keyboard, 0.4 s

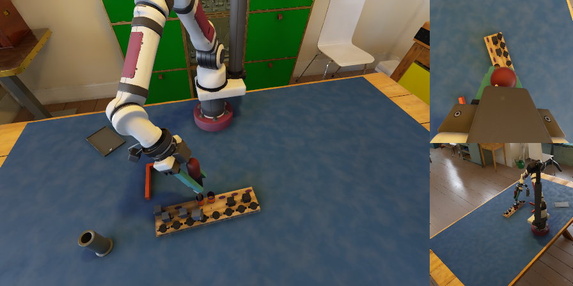R -53 457 254, 47 88 -8, -17 0 -99, 30. Camera 614, -2 77 64, 100 3 0

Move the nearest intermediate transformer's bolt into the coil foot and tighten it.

> r3 x30
